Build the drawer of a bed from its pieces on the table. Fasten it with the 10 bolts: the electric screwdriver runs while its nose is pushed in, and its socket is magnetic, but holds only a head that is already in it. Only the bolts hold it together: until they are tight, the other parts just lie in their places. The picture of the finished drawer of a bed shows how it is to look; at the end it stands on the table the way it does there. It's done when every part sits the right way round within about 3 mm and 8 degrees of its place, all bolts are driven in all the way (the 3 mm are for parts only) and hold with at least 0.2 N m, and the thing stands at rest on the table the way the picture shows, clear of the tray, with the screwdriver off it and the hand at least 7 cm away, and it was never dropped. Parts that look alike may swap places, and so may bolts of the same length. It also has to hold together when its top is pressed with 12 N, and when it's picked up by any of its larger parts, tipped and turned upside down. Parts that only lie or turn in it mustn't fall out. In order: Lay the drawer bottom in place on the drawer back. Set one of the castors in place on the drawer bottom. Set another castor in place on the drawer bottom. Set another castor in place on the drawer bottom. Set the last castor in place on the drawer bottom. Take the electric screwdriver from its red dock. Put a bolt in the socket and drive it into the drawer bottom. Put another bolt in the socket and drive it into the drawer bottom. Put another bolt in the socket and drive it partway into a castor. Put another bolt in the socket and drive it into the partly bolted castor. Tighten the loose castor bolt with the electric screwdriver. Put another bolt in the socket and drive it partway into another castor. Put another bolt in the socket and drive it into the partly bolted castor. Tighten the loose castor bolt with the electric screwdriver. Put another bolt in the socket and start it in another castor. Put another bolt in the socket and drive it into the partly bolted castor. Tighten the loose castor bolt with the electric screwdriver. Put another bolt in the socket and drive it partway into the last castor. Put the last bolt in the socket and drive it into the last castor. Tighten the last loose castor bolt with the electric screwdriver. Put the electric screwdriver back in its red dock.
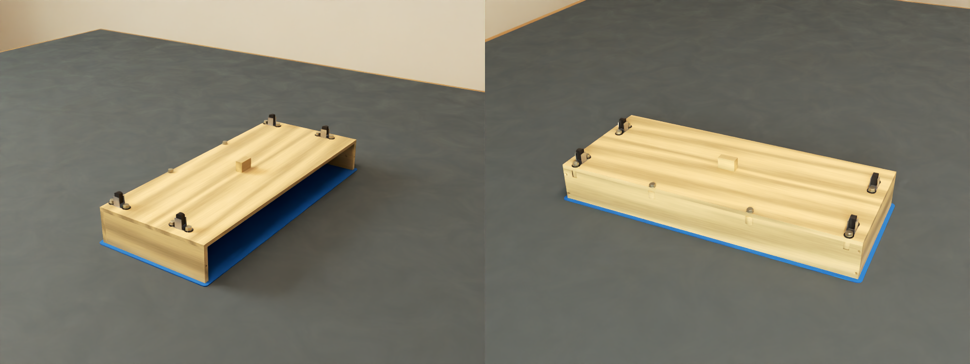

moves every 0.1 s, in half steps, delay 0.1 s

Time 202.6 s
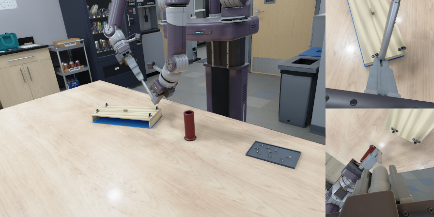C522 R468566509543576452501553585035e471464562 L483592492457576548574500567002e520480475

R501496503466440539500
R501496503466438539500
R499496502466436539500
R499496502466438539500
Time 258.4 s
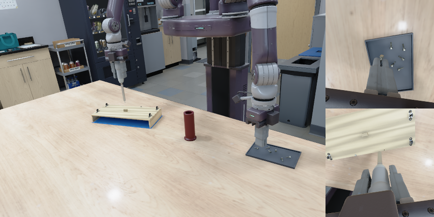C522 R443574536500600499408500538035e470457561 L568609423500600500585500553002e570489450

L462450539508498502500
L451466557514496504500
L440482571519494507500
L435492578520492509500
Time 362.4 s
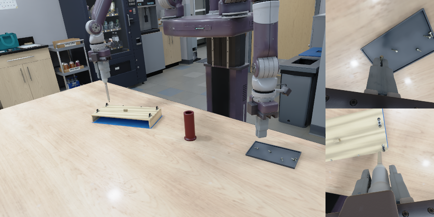C522 R421574544501600499408501538035e459463568 L571606432500600500514500401002e572482450

L448472559520464496500
L438486570525454494500
L430494578525450494500
L423496583525446494500
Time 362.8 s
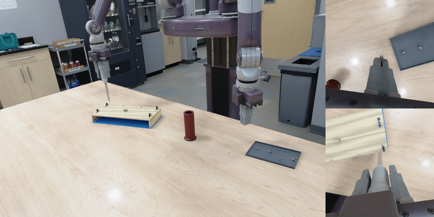C522 R421574544501600499408501538035e459463568 L560600444502599513539512409002e562475453

L422496582522444495500
L421496578521444497500
L420496577517444497500
L420498577513446495500
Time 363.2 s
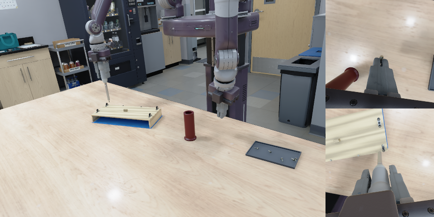C522 R421574544501600499408501538035e459463568 L543599461498596529572521434002e549476456

L423502570511450494500
L425502560510452493500
L422500554507452494500
L412496551507450494500
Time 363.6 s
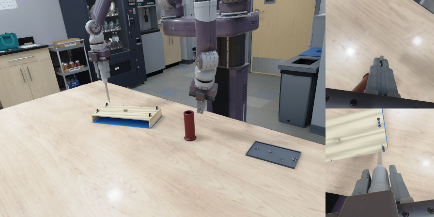C522 R421574544501600499408501538035e459463568 L526599476492593535593520468002e536477463

L405496548511448496500
L398498547514446498500
L399498545516446499500
L399496545518446500500
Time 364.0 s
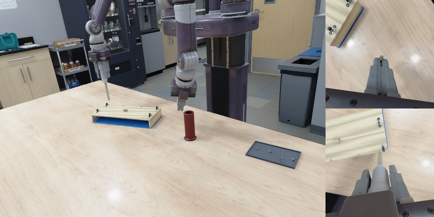C522 R421574544501600499408501538035e459463568 L505599487483592537599516507002e523478473

R501496503 L396494546522444499500
R498498504 L396496546525444498500
R495500506 L404500545525452498500
R491504509 L414504546522460499500
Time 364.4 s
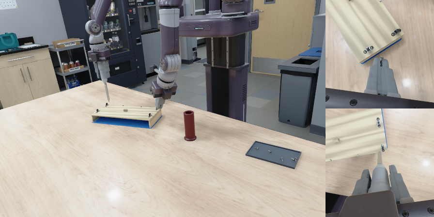C522 R420574545501600499408501538035e459463568 L483599497470586541588508548002e513481482

R491506509 L430508546517472501500
R494506508 L446514545510482502500
R499502506 L463518536505492503500
R503500504 L476522527
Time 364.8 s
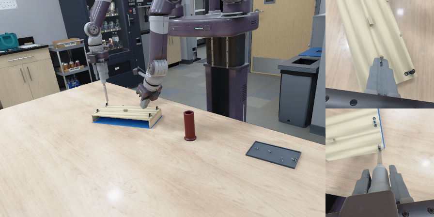C522 R418576547501600499408501538035e457465569 L467601506462582543575500566002e507488491

L486520516
R503498499 L495514506
hold
hold
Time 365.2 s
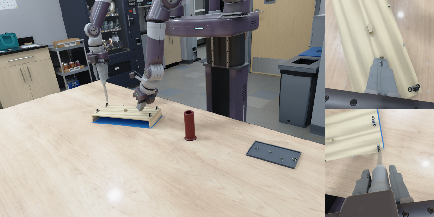C522 R418577547501600499408501538035e457465569 L463606510461581544575500566002e505493494

L503498499
hold
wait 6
R503498499
R504500497
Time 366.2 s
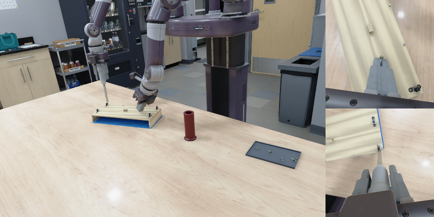C522 R418577547501600499408501538035e457465569 L463606510461581544575500566002e505493494

R504502497
R503502499
R503502499
R503502499
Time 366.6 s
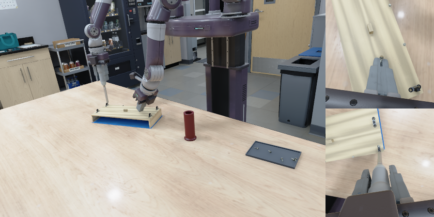C522 R418578546501600499408501538035e457466568 L463606510461581544575500566002e505493494

R502500501
R502500501
hold
R503498499
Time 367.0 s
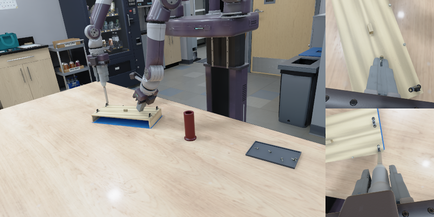C522 R418579546501600499408501538035e457467568 L463606510461581544575500566002e505493494

R503500499
hold
hold
R504498502
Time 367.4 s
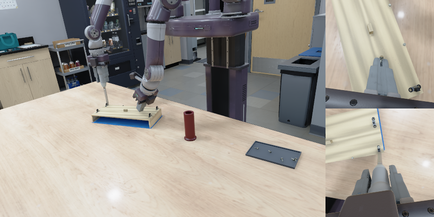C522 R418579546501600499408501538035e456468568 L463606510461581544575500566002e505493494

R504500502
R504500500
R503496499
hold
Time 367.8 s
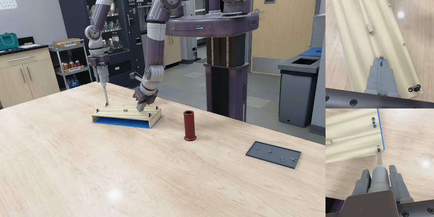C522 R418579546500600499408501538035e456468568 L463606510461581544575500566002e505493494

R502496501
hold
hold
hold
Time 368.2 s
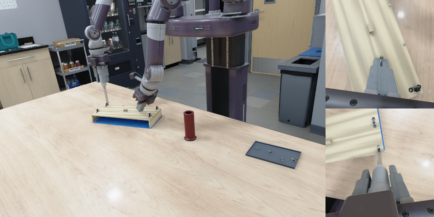C522 R418579546501600499408501538035e456467568 L463606510461581544575500566002e505493494

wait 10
R502496501
R503496504
hold
hold
hold
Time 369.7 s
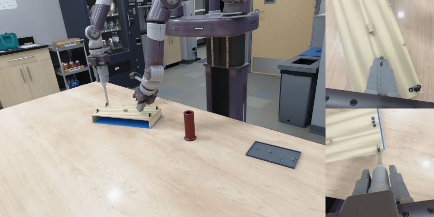C522 R418579547501600499408501538035e456467568 L463606510461581544575500566002e505493494

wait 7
R503498499
hold
hold
hold
R503498499
hold
hold
hold
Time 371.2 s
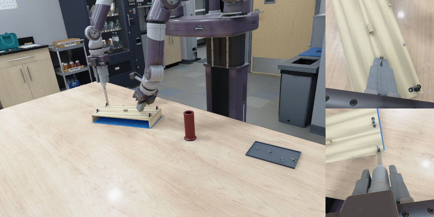C522 R418580546500600499408501538035e456468568 L463606510461581544575500566002e505493494

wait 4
R504500502
R504506502
R504508502
R504506502
